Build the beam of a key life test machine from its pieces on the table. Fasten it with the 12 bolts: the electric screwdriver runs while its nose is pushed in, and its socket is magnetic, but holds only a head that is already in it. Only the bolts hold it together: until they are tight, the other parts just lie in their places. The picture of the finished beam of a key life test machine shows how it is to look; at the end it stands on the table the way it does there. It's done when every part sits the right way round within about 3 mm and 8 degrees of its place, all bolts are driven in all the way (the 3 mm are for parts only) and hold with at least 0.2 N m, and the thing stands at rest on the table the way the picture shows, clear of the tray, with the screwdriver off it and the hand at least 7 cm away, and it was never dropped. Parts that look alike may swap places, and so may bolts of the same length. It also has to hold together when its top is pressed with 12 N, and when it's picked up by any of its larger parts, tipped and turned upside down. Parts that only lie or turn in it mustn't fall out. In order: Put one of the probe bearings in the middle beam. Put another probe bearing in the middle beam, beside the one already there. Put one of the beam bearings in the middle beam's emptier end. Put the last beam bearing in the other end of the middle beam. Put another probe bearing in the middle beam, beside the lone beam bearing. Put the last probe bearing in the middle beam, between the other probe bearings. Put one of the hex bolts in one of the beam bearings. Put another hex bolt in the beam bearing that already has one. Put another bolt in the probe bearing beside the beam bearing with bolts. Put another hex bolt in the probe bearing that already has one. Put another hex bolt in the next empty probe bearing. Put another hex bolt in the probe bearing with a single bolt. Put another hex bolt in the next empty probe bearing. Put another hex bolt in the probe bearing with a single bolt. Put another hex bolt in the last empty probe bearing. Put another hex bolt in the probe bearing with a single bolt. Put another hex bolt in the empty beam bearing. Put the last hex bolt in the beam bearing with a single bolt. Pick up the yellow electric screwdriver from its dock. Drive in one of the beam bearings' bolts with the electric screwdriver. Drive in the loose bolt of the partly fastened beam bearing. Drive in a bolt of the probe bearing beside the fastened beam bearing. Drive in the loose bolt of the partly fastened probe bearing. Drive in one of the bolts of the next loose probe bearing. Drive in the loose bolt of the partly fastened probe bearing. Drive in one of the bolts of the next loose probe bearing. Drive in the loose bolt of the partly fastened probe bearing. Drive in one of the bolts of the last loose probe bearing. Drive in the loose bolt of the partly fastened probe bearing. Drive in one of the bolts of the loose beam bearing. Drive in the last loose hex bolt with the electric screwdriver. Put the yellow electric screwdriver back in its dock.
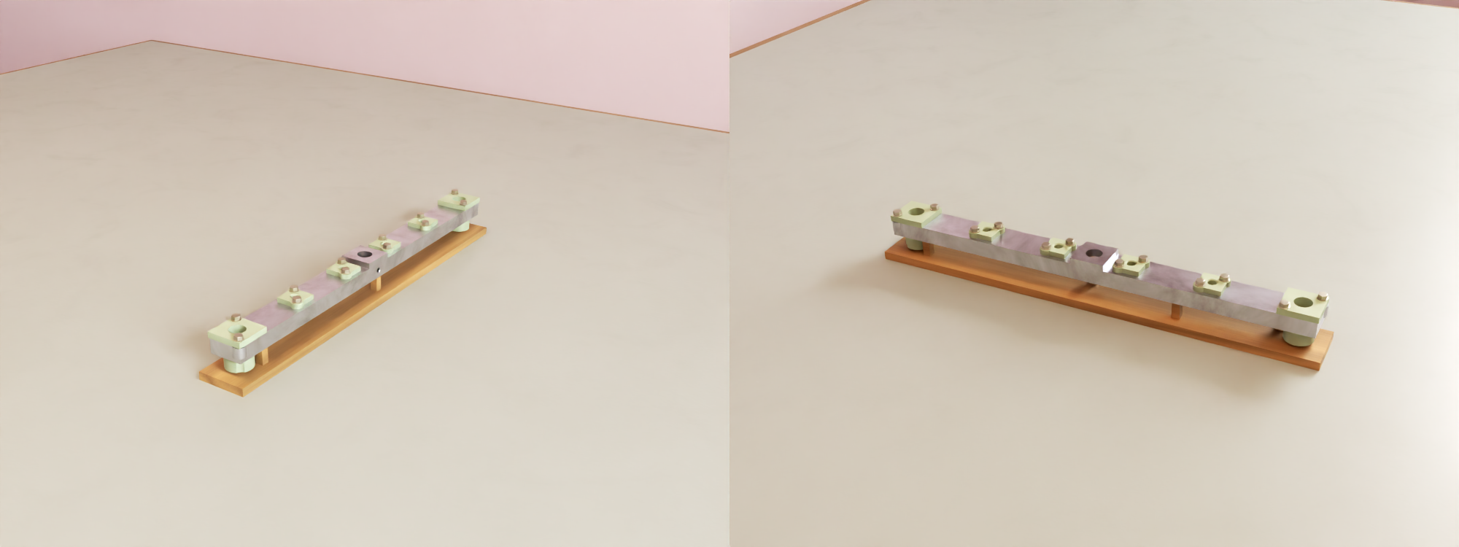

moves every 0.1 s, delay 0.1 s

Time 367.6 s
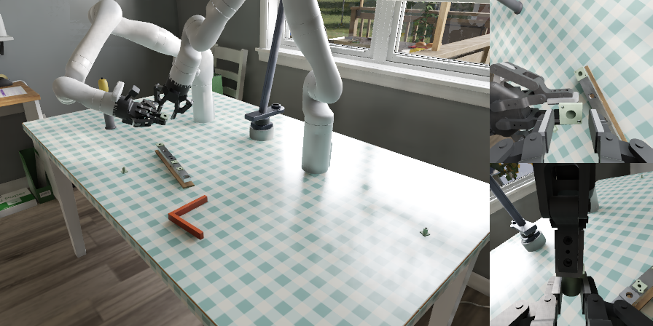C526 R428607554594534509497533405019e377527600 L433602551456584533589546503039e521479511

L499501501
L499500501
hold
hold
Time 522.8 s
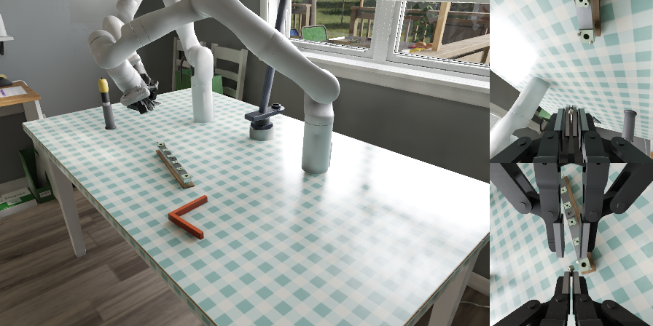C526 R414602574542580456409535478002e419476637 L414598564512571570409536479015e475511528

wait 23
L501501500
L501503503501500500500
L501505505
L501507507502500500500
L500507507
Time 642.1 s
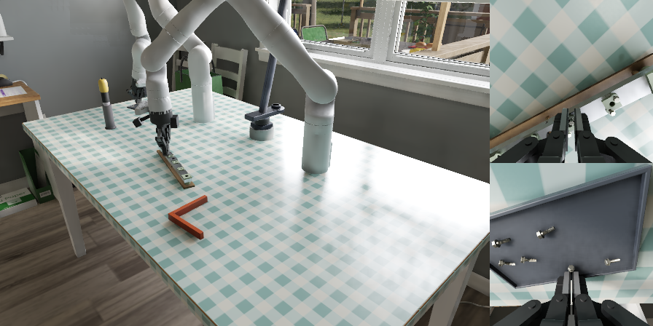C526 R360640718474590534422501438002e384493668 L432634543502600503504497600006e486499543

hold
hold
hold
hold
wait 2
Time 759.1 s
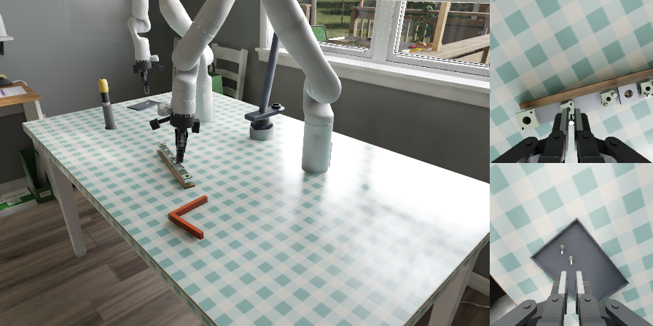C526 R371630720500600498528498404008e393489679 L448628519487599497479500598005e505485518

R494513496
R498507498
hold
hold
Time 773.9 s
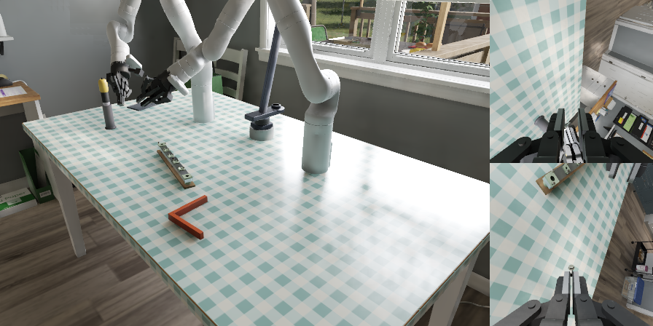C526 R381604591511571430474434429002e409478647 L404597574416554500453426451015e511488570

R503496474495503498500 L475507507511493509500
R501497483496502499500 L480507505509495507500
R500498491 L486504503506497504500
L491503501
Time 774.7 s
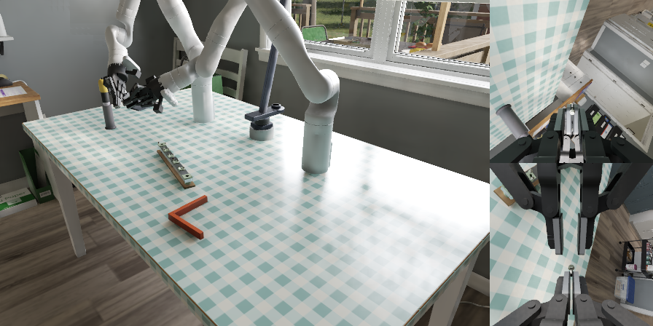C526 R382602580511566425470431435002e407479645 L393600577410543499468431435015e500496572

hold
hold
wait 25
L498500500
L496501500
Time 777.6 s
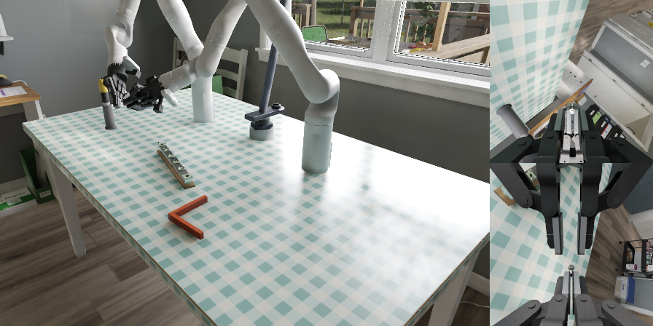C526 R382602580511566425470431435002e407479645 L392600577409543499468431436015e500496572

L493503499501500501500
L491504499
L492503499
L493502500
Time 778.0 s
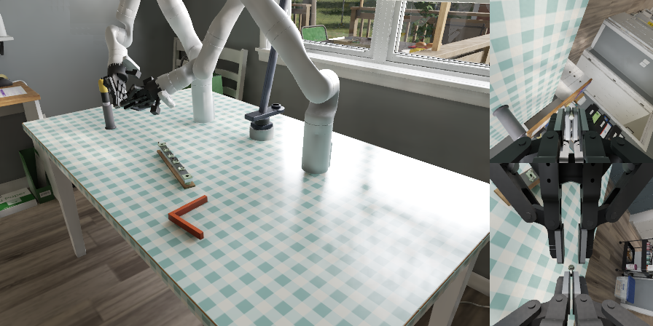C526 R382602580511566425470431435002e407479645 L389601577409542499469431435015e497498572

L495502500
L497501500
hold
hold
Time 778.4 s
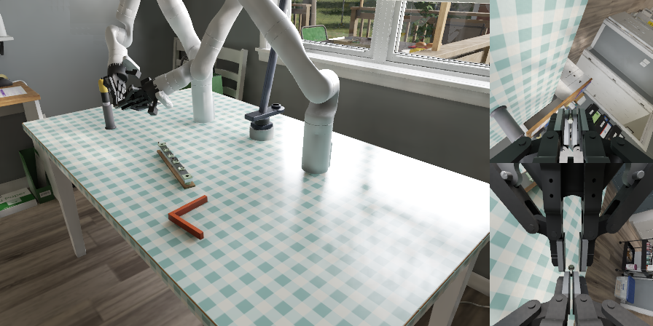C526 R382602580511566425470431435002e407479645 L388602577409542499469431435015e496499572

hold
L500501500500500500485
hold
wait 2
L500499500
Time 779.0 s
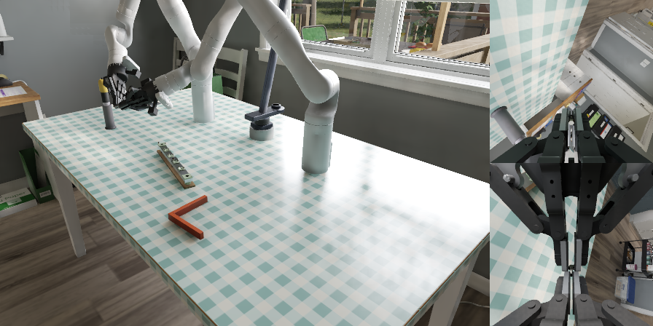C526 R382602580511566425470431435002e407479645 L388602577409542499469431435006e496499572

hold
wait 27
R500501500500500500514
R500501500500500500503
hold
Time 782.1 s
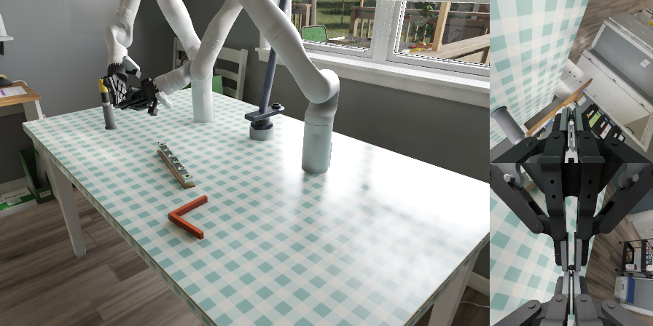C526 R382602580511565425470430435004e407479645 L388602577409542499469431435006e496499572

R498501501 L502499500
R496500504 L506499500499501500500
R493501511501500500500 L512497499497501498500
R492501518503499501500 L518494498494502496500
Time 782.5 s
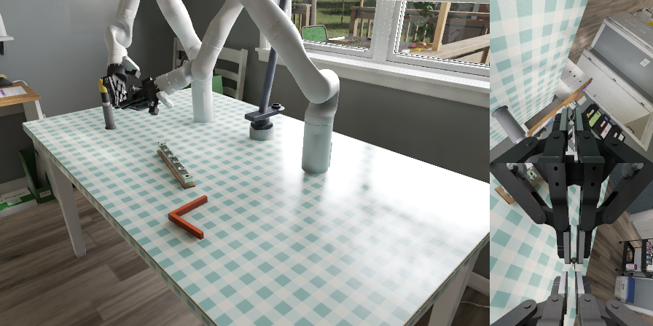C526 R380602582511566426470431434008e406480645 L390601577409542500467430437006e498497572

R491502527504498502500 L527491492491504494500
R493501535505497503500 L534490485487505492500
R495503543506497504500 L538490481484507489500e539473493
R497502547507497505500 L541492477482508487500
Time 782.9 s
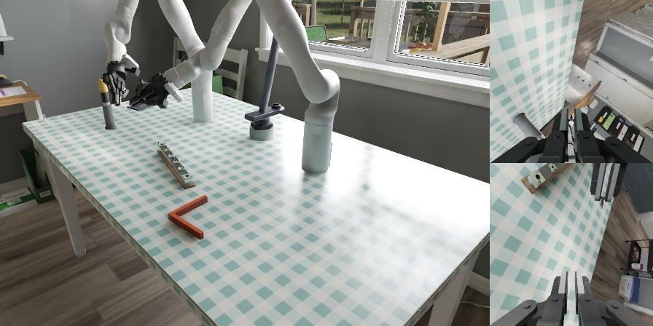C526 R377603597510571431475434429008e408478649 L404597572415552498455424453006e511487569

R499503550508497504500 L540495470482509487500
R500502550508496504500 L538498467482510486500
R500503550508496503500e509496513 L536502464482511486500
R500503551508496503500 L536503463482512485500
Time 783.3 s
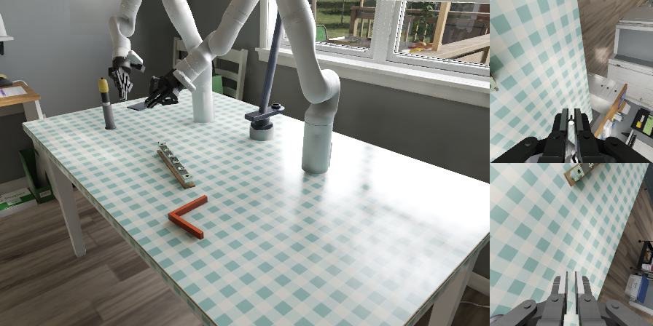C526 R377604618508579439482441421008e412476655 L420596558425566494436426481006e525479563

R501503551509496504500 L534506460483513485500
R501503550509496504500 L531506461484513485500
R502503549508496503500 L530509458485513485500
R502503549508496503500 L530508459486515485500
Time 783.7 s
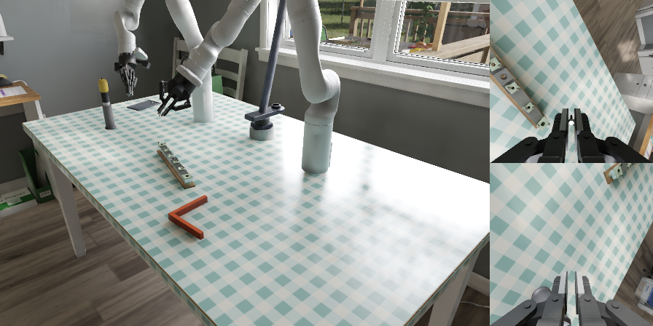C526 R377605639507586449490450414008e415475659 L434599542439579490421440512006e532475556

R503504549508496503500 L530512457486515485500
R502504550509496503500 L528513459487516485500
R502504549509496503500 L526518461489515485500
R503504547508495503500 L523519463490515486500
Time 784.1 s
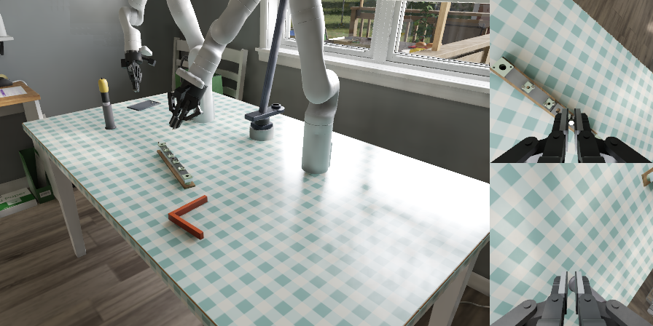C526 R379607660505591459497459409008e416475662 L446605524455588487416463540006e532473545

R502505547508495502500 L523523466491516485500
R501506548508496502500 L522526468492516485500
R501506549508496502500 L520529472493515486500
R502506549508496502500 L516532477494514487500
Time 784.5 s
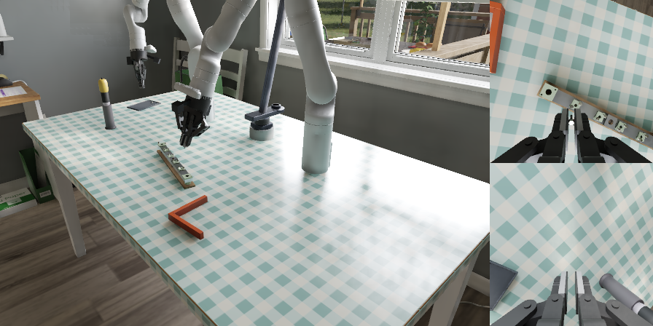C526 R379609680504595470504470405008e413476666 L456616511471594484423487562006e522475538

R502508549508496502500 L512530484495512489500
R500509549508496502500 L508526490496509492500
R499511548508496502500e490506515 L504518495497506495500
R498513548509495502500 L502512498
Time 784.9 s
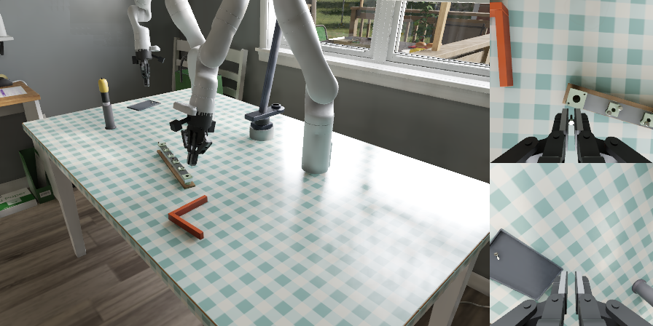C526 R380613701503598480511480403008e409478671 L460627506481596482432500573006e511481535

R496518545509495502500 L500505499
R493522541509496502500 L500502500500500500500
R490526534508496502500 L500500500
R488529525508496502500 L500500500
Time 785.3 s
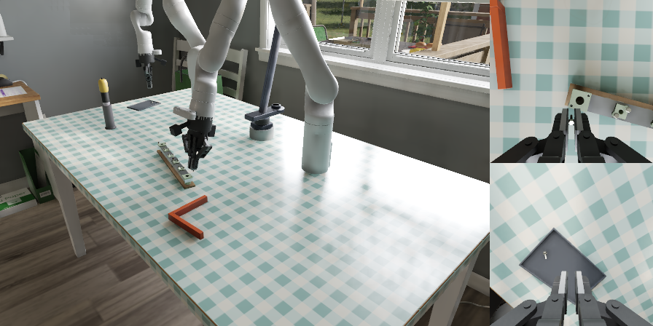C526 R377622718501600492518492402008e401484678 L460628505481596482432501574006e509481535

R488529516507497501500
R489527508505497501500
R491520503504498501500
R496513500
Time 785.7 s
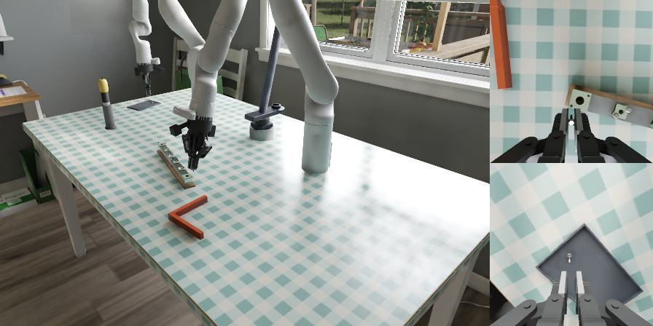C526 R373633723500600500522499403008e393490682 L460628505481596482432501573006e509481535

R498506499
hold
hold
hold
hold
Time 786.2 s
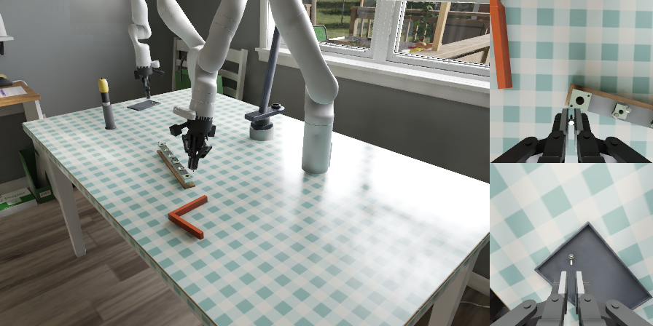C526 R372634723500600501522501402008e392490682 L460628505481596482432501573006e509481535

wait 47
R500501500 L499501499
R501505500 L498503498
R502509500 L497505497
R502511500 L496506496499500501500
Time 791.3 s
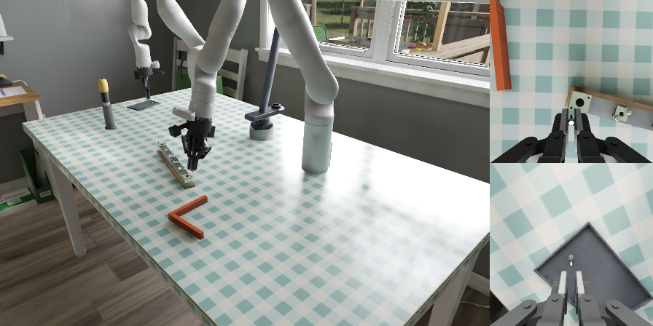C526 R373636723500600500522500402008e391491682 L459629505481596482432501574006e509482535

R500510501500500501500 L496506496
R501508501 L498505498
R501506501 L500504500
R500505499
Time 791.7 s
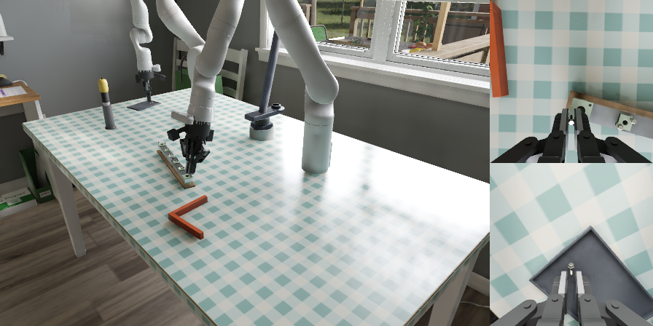C526 R373640723499600500522500402008e390493686 L458631504480596481432501573006e505484534

R500505499 L501502501501500499500
R500504500 L501501501502500498500
L501501500503500497500
R500503501 L500500500505500495500e500501481
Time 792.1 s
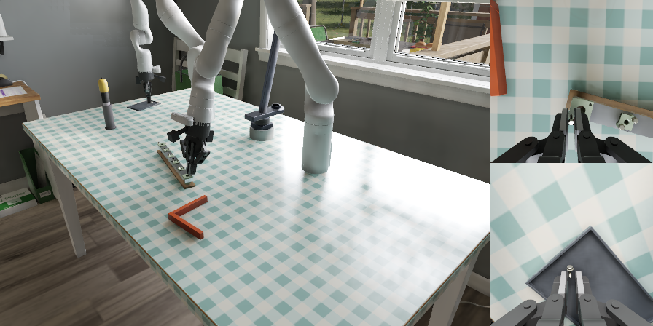C526 R373641723499600500522500402008e389494686 L458632504483597483432501573006e505484532

L499501499506500493500
L498502498508500491500
L497502497509500491500
L498501497508500492500
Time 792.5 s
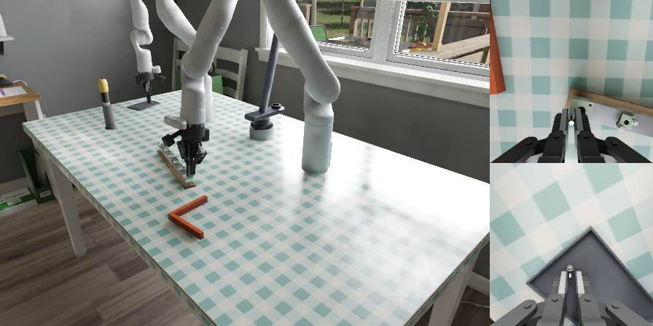C526 R373641723499600500522500402008e389494686 L458632503494600493432501574006e502486522

L499500498506500495500
hold
hold
hold
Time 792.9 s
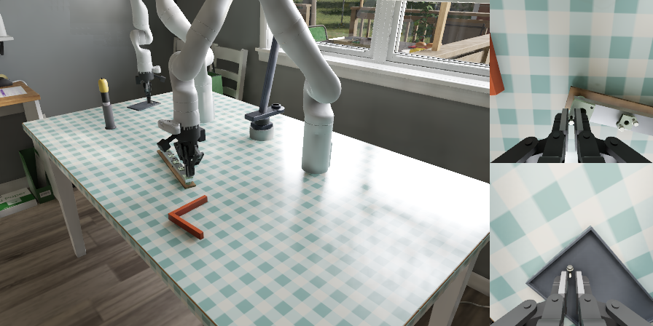C526 R373641723499600500522500402008e389494686 L457632503499600499432500574006e501488518

L500500500
hold
R500503501500499500495
L499501500
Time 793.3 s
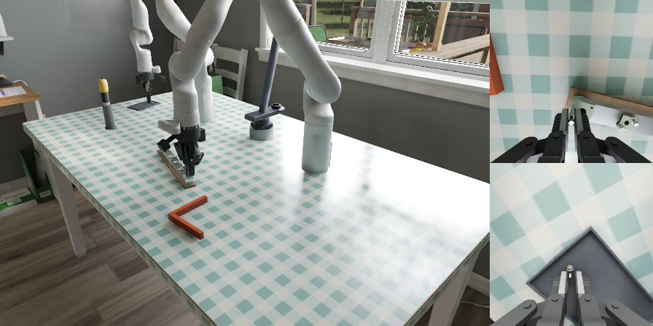C526 R373641723499600500523500403008e389494686 L457632503499600498432500574006e501488518

L499502500
R501502500500500500494 L500503500
L500503500
hold
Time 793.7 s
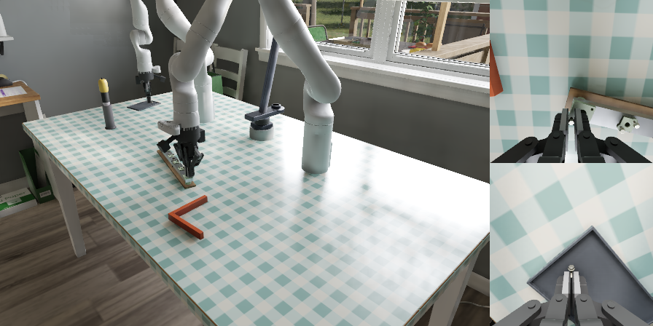C526 R373641723499600500523500403002e389494686 L457633503499600498432500574006e501488518

L500502500
hold
hold
hold
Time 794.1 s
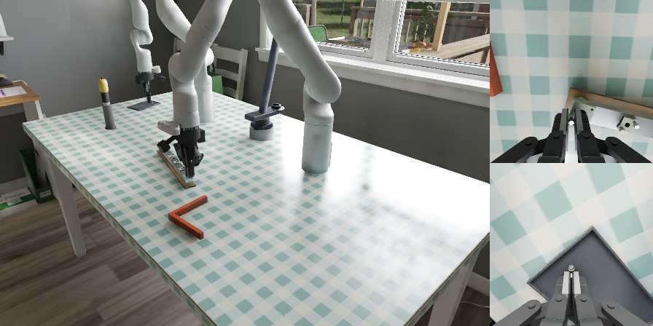C526 R373641723499600500523500403002e389494686 L457633503499600498432500574006e501488518

hold
hold
hold
hold
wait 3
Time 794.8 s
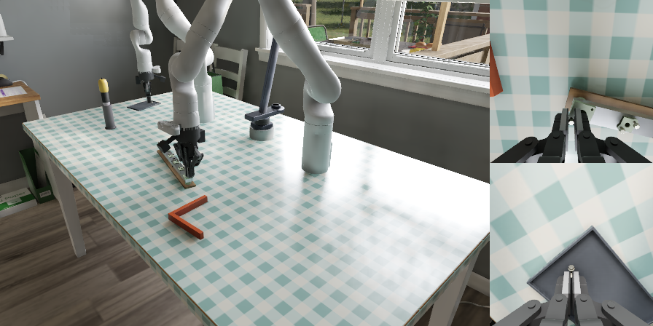C526 R373641723499600500523500403002e389494686 L457633503499600498432500574006e501488518

hold
hold
hold
hold
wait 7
